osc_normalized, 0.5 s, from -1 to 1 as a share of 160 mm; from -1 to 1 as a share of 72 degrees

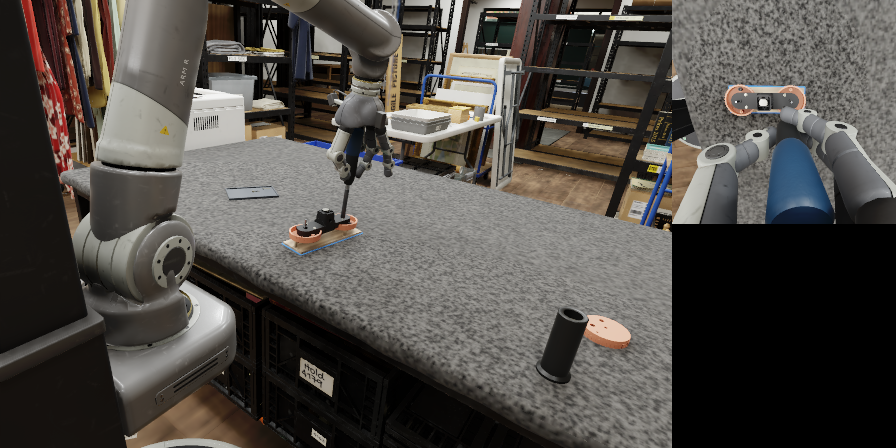R 571 -3 174, 6 13 -99, 97 -22 3, 19, tips 0 -18 174, 30 3 177, 0 24 176, -30 95 176. Base. Camera -186 -488 427, 76 52 -40, 59 -81 7

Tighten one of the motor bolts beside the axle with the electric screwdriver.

[0.013, 0.059, 0.014, -0.070, 0.012, -0.002, 0.95, 0.000, 0.000, 0.000, 0.000, 0.000, 0.000, 0.000, 0.000, 0.000, 0.000, 0.000, 0.000, 0.000, 0.000, 0.000]
